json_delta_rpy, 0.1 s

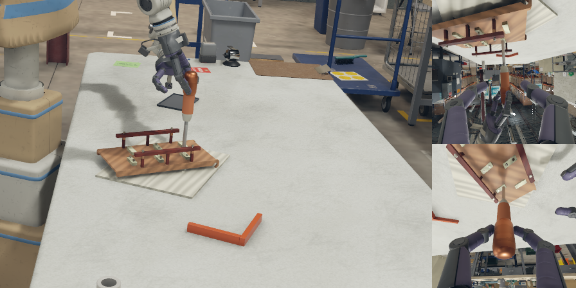R 542 -110 219, 43 8 -90, -14 99 3, 29, tips 0 -23 145, 0 22 145. L 481 -3 172, 48 -82 -31, 87 50 0, 59, tips 0 38 145, 0 -38 146. Base. Camera 1030 -1779 739, -22 91 -36, 96 27 9

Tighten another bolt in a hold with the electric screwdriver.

{"right": {"position": {"x": 0.2, "y": 0.3, "z": 1.3}, "grip": 0.11}}
